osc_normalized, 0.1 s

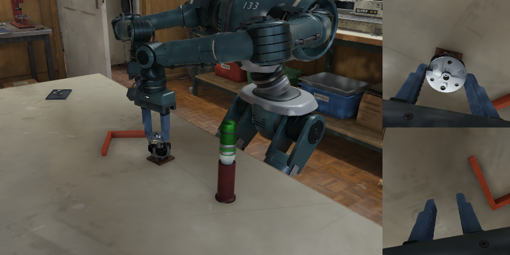R 374 -138 106, 0 0 -100, 75 66 0, 31. L 457 80 84, -2 2 -100, 20 -98 -3, 56. Base. Camera 923 886 499, -54 -75 -40, -81 58 0

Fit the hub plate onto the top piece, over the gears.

[0.000, 0.000, 0.000, 0.000, 0.000, 0.000, 0.44, -0.018, -0.008, -0.010, 0.000, 0.000, 0.000, 0.09, 0.000, 0.000, 0.000]
